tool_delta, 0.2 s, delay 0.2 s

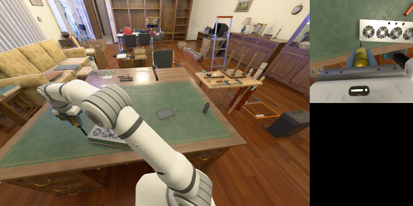R -450 485 369, -1 100 -1, 100 1 -3, 32. Base. Camera 709, 0 66 75, 100 0 0

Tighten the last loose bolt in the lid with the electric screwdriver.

R499496499500500499468 B500500500
